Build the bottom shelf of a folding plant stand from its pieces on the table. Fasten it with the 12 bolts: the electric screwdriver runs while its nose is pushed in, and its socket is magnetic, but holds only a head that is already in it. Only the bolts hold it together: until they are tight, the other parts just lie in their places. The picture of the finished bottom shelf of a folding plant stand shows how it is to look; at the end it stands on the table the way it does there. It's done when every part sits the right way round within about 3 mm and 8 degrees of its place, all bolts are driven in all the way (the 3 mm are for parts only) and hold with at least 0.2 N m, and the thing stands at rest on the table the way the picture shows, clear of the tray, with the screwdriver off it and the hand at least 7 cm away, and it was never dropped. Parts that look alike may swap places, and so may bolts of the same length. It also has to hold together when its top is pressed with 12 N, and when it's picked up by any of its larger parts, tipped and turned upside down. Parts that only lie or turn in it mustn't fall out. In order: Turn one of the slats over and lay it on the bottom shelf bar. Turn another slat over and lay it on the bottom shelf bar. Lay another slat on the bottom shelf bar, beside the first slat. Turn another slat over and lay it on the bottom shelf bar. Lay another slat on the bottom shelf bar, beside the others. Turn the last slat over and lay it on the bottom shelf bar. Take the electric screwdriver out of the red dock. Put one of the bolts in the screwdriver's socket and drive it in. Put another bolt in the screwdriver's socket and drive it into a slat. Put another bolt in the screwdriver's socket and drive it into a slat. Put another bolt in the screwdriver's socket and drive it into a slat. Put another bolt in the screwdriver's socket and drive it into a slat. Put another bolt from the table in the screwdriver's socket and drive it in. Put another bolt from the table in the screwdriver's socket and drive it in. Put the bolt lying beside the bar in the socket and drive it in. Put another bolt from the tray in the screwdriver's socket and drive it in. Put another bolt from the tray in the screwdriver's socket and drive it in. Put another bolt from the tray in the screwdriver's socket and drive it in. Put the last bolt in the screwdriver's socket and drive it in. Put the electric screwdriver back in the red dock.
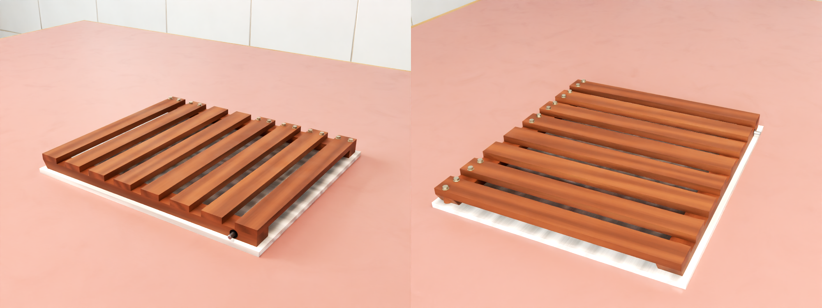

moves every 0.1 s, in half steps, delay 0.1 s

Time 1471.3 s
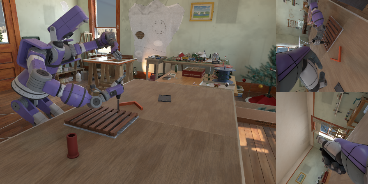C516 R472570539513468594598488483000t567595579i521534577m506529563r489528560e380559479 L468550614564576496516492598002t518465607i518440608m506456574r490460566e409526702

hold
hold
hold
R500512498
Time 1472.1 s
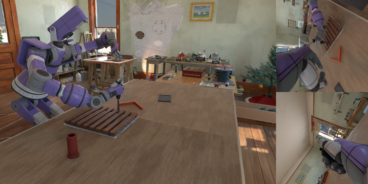C516 R472571538513467594598488483000t567595579i521534577m506529563r489528560e380559480 L468550614564576496516492598002t518465607i518440608m506456574r490460566e409526702

hold
hold
hold
hold
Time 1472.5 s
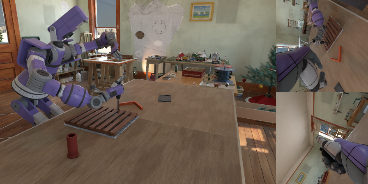C516 R472571538513467594598488483000t567595579i521534577m506529563r489528560e380559480 L468550614564576496516492598002t518465607i518440608m506456574r490460566e409526702

hold
hold
hold
hold
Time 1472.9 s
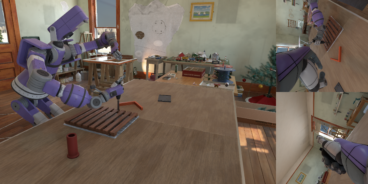C516 R472571538513467594598488483000t567595579i521534577m506529563r489528560e380559480 L468550614564576496516492598002t518465607i518440608m506456574r490460566e409526702

Rr500501498
hold
hold
hold
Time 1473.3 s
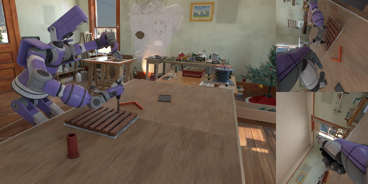C516 R472571538513467594598488483000t567595579i521534577m506529563r489528560e380559480 L468550614564576496516492598002t518465607i518440608m506456574r490460566e409526702

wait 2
R500508498502498502500
R500504498
R498500498502496502500
R498498496502496502500
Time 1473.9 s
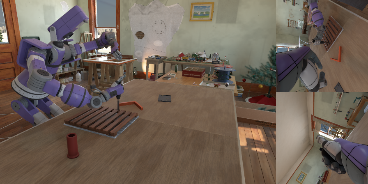C516 R472570538512467594598489484000t567595579i521534577m506529563r489528560e380559480 L468550614564576496516492598002t518465607i518440608m506456574r490460566e409526702

hold
hold
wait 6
R500500500
R500494500
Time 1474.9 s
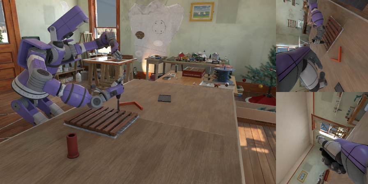C516 R472570538510467594598489485000t567595579i521534577m506529563r489528559e381559480 L468550614564576496516492598002t518465607i518440608m506456574r490460566e409526702

R500492498
hold
hold
hold
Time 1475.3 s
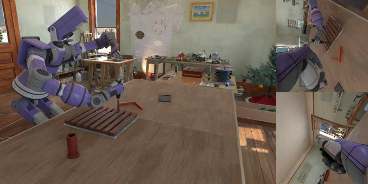C516 R472569538510466594598489485000t567595579i521534577m505529563r489528559e380558479 L468550614564576496516492598002t518465607i518440608m506456574r490460566e409526702

R500500502498498500500
hold
hold
R500498500
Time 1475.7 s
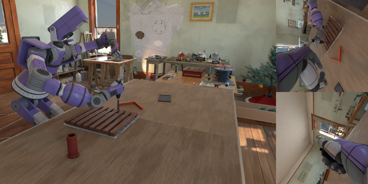C516 R472569538510467594598489486000t567595579i521534577m505529563r489528559e381558479 L468550614564576496516492598002t518465607i518440608m506456574r490460566e409526702

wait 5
R500496500
R500488500
R500476500
R500460502e495476492
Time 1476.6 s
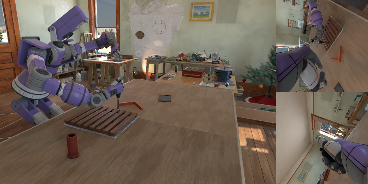C516 R472568538510467594598489486000t567595579i521534577m505529563r489528559e380558479 L468550614564576496516492598002t518465607i518440608m506456574r490460566e409526702

R500452502 Le502506498
R500460502e495480492
R500474500
hold
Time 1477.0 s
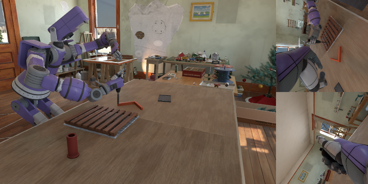C516 R472559538510467594598489486000t567595579i521534577m505529563r489528559e379554477 L468550614564576496516492598002t518465607i518440608m506456574r490460566e409526702

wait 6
R500498502
hold
hold
hold
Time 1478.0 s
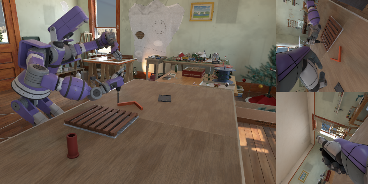C516 R472558538510467594598489486000t567595579i521534577m505529563r489528559e379553477 L468550614564576496516492598002t518465607i518440608m506456574r490460566e409526702

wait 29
L500502498i500501499
L500506494498494502500t500498498i500503498
L501514488494484504500t501496497i501505497m500500497r500500497
L504522478492476505500t501495497i501506497
L504526472490470505500m501500497r500500497
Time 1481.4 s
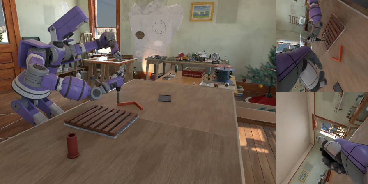C516 R472558538510467594598489486000t567595579i521534577m505529563r489528559e379553477 L468552613563577498511494599000t518464605i518442607m506456573r490460565e410526702

L502528470488466505500i500503500m501500497r500500497
L502530470485466507500t500498500m500500497r500500497
L504532474487466507500t499504503i499496503m500501504r500500504
L504534474487466507500t499504503m499500506
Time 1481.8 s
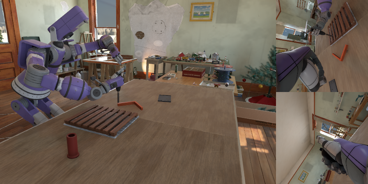C516 R472558538510467594598489486000t567595579i521534577m505529563r489528559e379553477 L469559606558581507484503599000t518460604i519446606m507456568r490460561e415527698

L504532472488466505500m500500505
L504530470488464505500
L504530470487464507500
L504530470485466507500
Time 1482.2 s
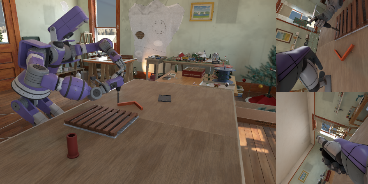C516 R472558538510467594598489486000t567595579i521534577m505529563r489528559e379553477 L470565601553584513462510592000t518464606i518442608m506457574r490460566e421529691

L504530470486466505500
L504530470488466505500
L504534470487466507500e530512450
L504534472487466507500
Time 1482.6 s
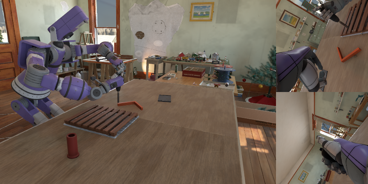C516 R472558538510467594598489486000t567595579i521534577m505529563r489528559e379553477 L471573594543588517437516576000t518464607i518442608m506457574r490460566e429532681

L504534474487466507500
L504534474487466507500
L504530474488464505500
L504530476488466505500e520518449
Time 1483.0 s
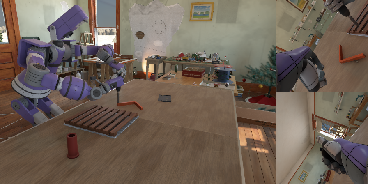C516 R472558538510467594598489486000t567595579i521534577m505529563r489528559e379552477 L471580589534592518419519556000t518464607i518442608m506457574r490460566e434536671

L504532474487466507500
L504532472487466507500
L502530470487466507500
L502534472489466507500
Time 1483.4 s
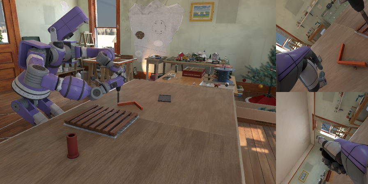C516 R472558538510467594598489486000t567595579i521534577m505529563r489528559e379553477 L472586584525595517408518534000t518464607i518442608m506457574r490460566e438541660

L502532472488466505500
L504532472488466505500
L504534472487466507500e502524450
L504532474487468507500
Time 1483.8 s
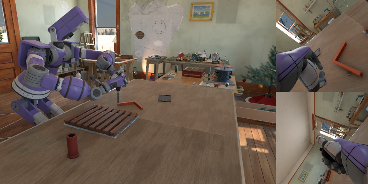C516 R472558538510467594598489486000t567595579i521534577m505529563r489528559e379553477 L472594577515598513401515504000t518464607i518442608m506457574r490460566e439548649

L504532474487466507500
L504532474488466505500
L504532474488466505500
L502536478488468505500
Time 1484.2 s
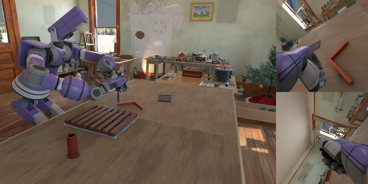C516 R472558538510467594598489486000t567595579i521534577m505529563r489528559e379553477 L473601571507599507403509478000t518464607i518442608m506457574r490460566e439553639

L497544488490474505500
L494546500494480504500e491524489
L493538510496490502500
L495528514
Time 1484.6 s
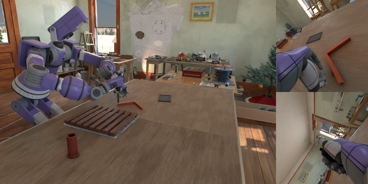C516 R472558538510467594598489486000t567595579i521534577m505529563r489528559e379553477 L472609569503600502408504461000t518464607i518442608m506457574r490460566e437560633

L497516510500500500500
hold
hold
hold
hold
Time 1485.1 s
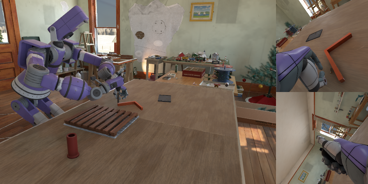C516 R472558538510467594598489486000t567595579i521534577m505529563r489528559e379553477 L472613570503600501408503460000t518464607i518442608m506457574r490460566e436562635

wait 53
L504504494
L507510487500502500500
L507516483500504500500
L507522485500504500500
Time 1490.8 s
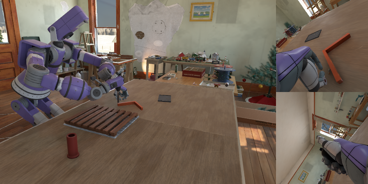C516 R472558538510467594598489486000t567595579i521534577m505529563r489528559e379553477 L473615569503600501408503461000t518464607i518442608m506457574r490460566e436562633

L505522490
L502520496
L500514500
L498510500
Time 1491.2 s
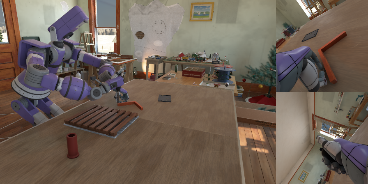C516 R472558538510467594598489486000t567595579i521534577m505529563r489528559e379553477 L474619567503600501407503462000t518464607i518442608m506457574r490460566e435564631

L498508500
hold
L500502500
hold
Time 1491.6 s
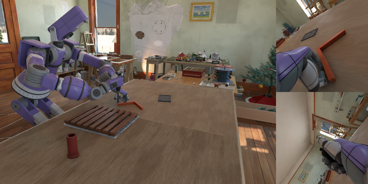C516 R472558538510467594598489486000t567595579i521534577m505529563r489528559e379553477 L473621567503600501407503462000t518464607i518442608m506457574r490460566e435565631

hold
hold
hold
hold
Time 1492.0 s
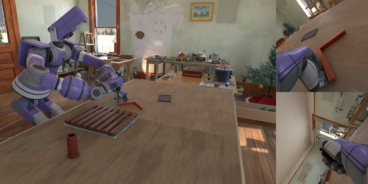C516 R472558538510467594598489486000t567595579i521534577m505529563r489528559e379553477 L473621567503600501407503462000t518464607i518442608m506457574r490460566e435565631

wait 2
Lt500494500i501505500
L500502500
Li501505500
Lt500500499i499500500
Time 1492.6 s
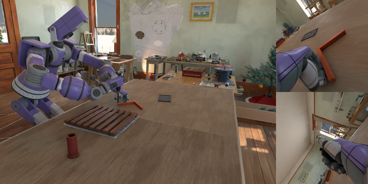C516 R472558538510467594598489486000t567595579i521534577m505529563r489528559e379553477 L473621567503600501407503462000t517461607i519446608m506457574r490460566e435565631

Lt501497497i500502498m500500499r500500499
Lt501495496i501504497m500500497r500500497
Li501505497
Lm500500497r500500497
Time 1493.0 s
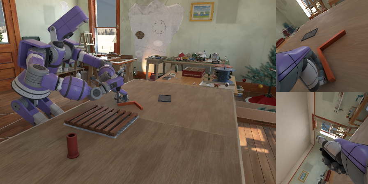C516 R472558538510467594598489486000t567595579i521534577m505529563r489528559e379553477 L473621567503600501407503462000t518461606i519446607m507457572r490460564e435565631

Lm500500497r500500497
Lm500500497
Lm500500497r500500497
Lm500500497r500499497
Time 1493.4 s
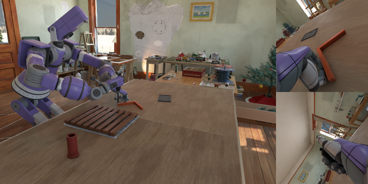C516 R472558538510467594598489486000t567595579i521534577m505529563r489528559e379553477 L473621567503600501407503462000t517461606i519446607m507457569r490460561e435565631

Lm500500497
Lm500500497r500499497
Lm500500497
Lm500499498r500499498
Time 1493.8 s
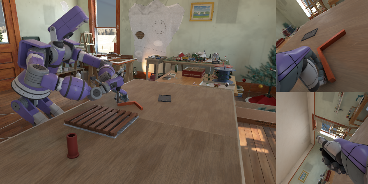C516 R472558538510467594598489486000t567595579i521534577m505529563r489528559e379553477 L473621567503600501407503462000t517461606i519446607m507457565r490459558e435565631

hold
Lm500499499r500498499
L500500500m500499499
L500498500
L500494500
L500492500
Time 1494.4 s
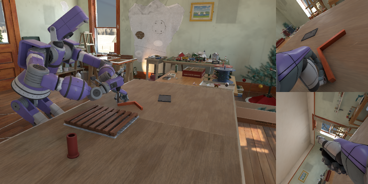C516 R472558538510467594598489486000t567595579i521534577m505529563r489528559e379553477 L473621567503600501407503462000t517461606i519446607m507455563r490457556e435565631

L500490500
L500492500t501496498
L500494500
hold
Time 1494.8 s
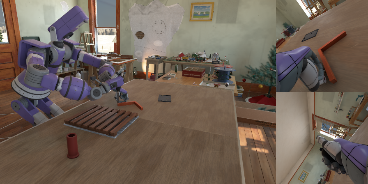C516 R472558538510467594598489486000t567595579i521534577m505529563r489528559e379553477 L474619567503600501407503462000t518459605i519448606m507455562r490456556e435564631

Lt500496498
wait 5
L500498500m500500501
L500490500t500499499i500501500m500500502r500502503
L498482504t500503501i499497501m500501507r500501505e506484504
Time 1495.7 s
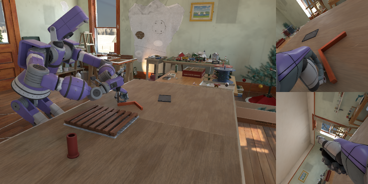C516 R472558538510467594598489486000t567595579i521534577m505529563r489528559e379553477 L474618567503600501407503462000t518459605i519448606m507455563r490456556e435564631

L495480512t500505501i499494501r500502507
L494482520i499495501
L494484522m500500502r500501505
L495488516m500500502r500501504
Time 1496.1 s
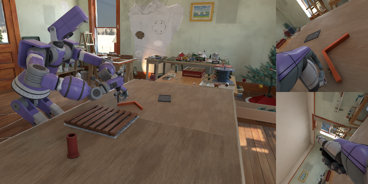C516 R472558538510467594598489486000t567595579i521534577m505529563r489528559e379553477 L473614570503600501407503462000t517463606i518442608m507456569r490459563e436562634

L495494508
Lm499500502
Lm499500502
Lm500500502
Lm500500502
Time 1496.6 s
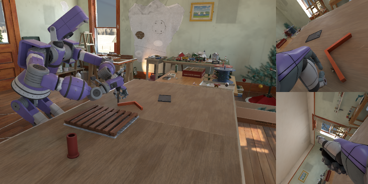C516 R472558538510467594598489486000t567595579i521534577m505529563r489528559e379553477 L472613571503600501407503462000t517464606i518442608m506456572r490460566e437561636

Lm500500502
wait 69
L502502496494500498500
L507504490488498493500
L509508483481496490500
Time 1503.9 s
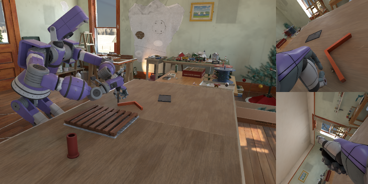C516 R472558538510467594598489486000t567595579i521534577m505529563r489528559e379553477 L472613571504600499407503462000t517464606i518442608m506456574r490460566e436561636

L510512479475496490500
L507518483481498492500
L505522490
L502522496498500498500
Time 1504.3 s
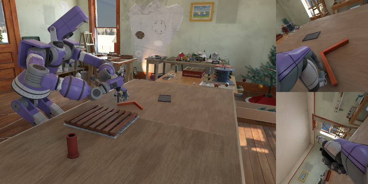C516 R472558538510467594598489486000t567595579i521534577m505529563r489528559e379553477 L474616566510598485409503460000t517464606i518442608m506456574r490460566e435565638

L500520498
L500514498
L500508498
L500506500
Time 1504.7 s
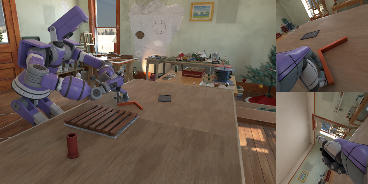C516 R472558538510467594598489486000t567595579i521534577m505529563r489528559e379553477 L475620565511598484409504459000t517464606i518442608m506456574r490460566e434568637

L500506500
hold
hold
hold
hold
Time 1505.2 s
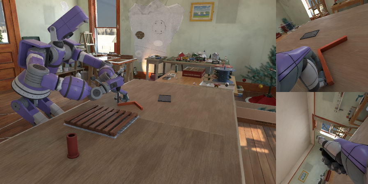C516 R472558538510467594598489486000t567595579i521534577m505529563r489528559e379553477 L475621565511598484409504459000t517464606i518442608m506456574r490460566e434568637

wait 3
Li500500501
Lt500498500i500503500
Lt500496500i500505500
hold
Lt500501500i500504500
Lt500500499i500499500
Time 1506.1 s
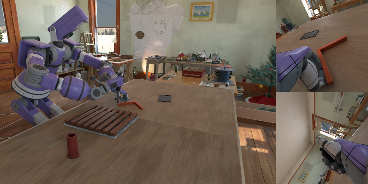C516 R472558538510467594598489486000t567595579i521534577m505529563r489528559e379553477 L475621565511598484409504460000t517462607i519446607m506456574r490460566e434568637

Lt500498498i500501499m500500499r500500498
Lt501494497i501504498m500500497r500500497
hold
Lm500500497r500500497
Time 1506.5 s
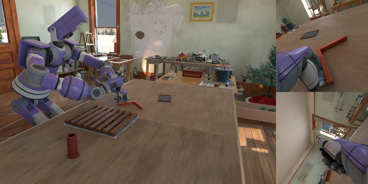C516 R472558538510467594598489486000t567595579i521534577m505529563r489528559e379553477 L475621565511598484409504459000t518462606i519447607m506456572r490460564e434568637

Lm500500497r500500497
Lm500500497
Lt500494497m500500497r500500497
Lm500500497
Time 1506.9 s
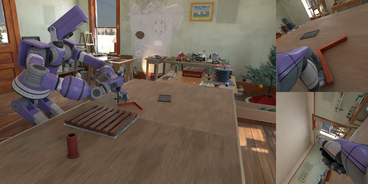C516 R472558538510467594598489486000t567595579i521534577m505529563r489528559e379553477 L475621565511598484409504459000t518462606i520447607m506456568r490460561e434568637

Lm500500497r500499497
Lm500500497
Lm500500497r500499498
L500500500m500499498r500499498
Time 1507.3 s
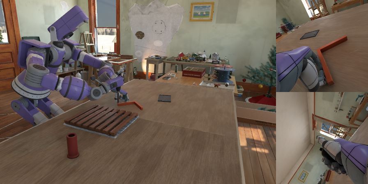C516 R472558538510467594598489486000t567595579i521534577m505529563r489528559e379553477 L475621565511598484409504459000t517461606i520447607m506456565r490459558e434568637

L500498500
L500494500m500499499r500499499
L500490500i500505497e504490502
L500490500t502495498i501505497r500499500
